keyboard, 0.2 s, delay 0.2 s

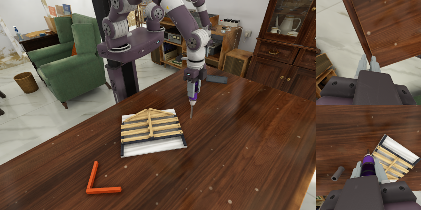R 135 427 610, 2 100 -2, -65 0 -76, 35. L 374 587 1375, 4 98 -17, -98 1 -20, 14. Base. Camera 1423, -3 63 78, 100 5 0

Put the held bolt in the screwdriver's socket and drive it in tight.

R> d1 x35 B -2 0 -1.1
